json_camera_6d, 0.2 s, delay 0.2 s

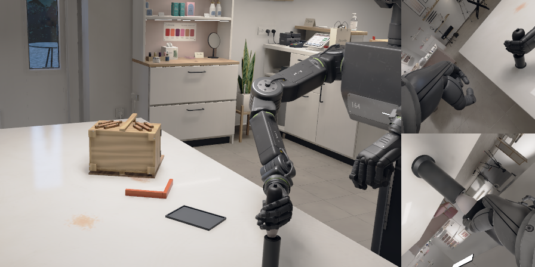R 135 200 1157, -73 32 -61, 68 36 -63, 0, tips 13 39 102, 17 47 104, 5 28 97, -11 39 103, -24 40 91. L 325 110 995, -4 97 26, 95 -4 31, 4, tips 14 -28 90, 15 -51 92, 5 -37 62, -8 -34 56, -18 -33 50. Base. Camera 622, 4 -97 -26
{"right": {"position": [0.135, 0.200, 1.157], "rotation": [-0.017, 0.877, 0.481, 0.685, 0.361, -0.633], "gripper": 0.000, "thumb": [0.013, 0.039, 0.102], "index": [0.017, 0.047, 0.104], "middle": [0.005, 0.028, 0.097], "ring": [-0.011, 0.039, 0.103], "little": [-0.024, 0.040, 0.091]}, "left": {"position": [0.325, 0.110, 0.995], "rotation": [-0.315, -0.258, 0.913, 0.948, -0.042, 0.315], "gripper": 0.004, "thumb": [0.014, -0.028, 0.090], "index": [0.015, -0.051, 0.092], "middle": [0.005, -0.037, 0.062], "ring": [-0.008, -0.034, 0.056], "little": [-0.018, -0.033, 0.050]}, "base": [0.000, 0.000, 0.000]}

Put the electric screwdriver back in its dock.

{"right": {"position": [0.135, 0.201, 1.157], "rotation": [-0.014, 0.875, 0.483, 0.686, 0.360, -0.633], "gripper": 0.000, "thumb": [0.011, 0.049, 0.098], "index": [0.017, 0.038, 0.101], "middle": [0.005, 0.029, 0.097], "ring": [-0.011, 0.039, 0.103], "little": [-0.023, 0.039, 0.091]}, "left": {"position": [0.325, 0.110, 0.995], "rotation": [-0.314, -0.258, 0.913, 0.948, -0.041, 0.315], "gripper": 0.004, "thumb": [0.014, -0.027, 0.090], "index": [0.015, -0.052, 0.092], "middle": [0.005, -0.036, 0.062], "ring": [-0.008, -0.034, 0.056], "little": [-0.017, -0.032, 0.050]}, "base": [0.000, 0.000, 0.000]}
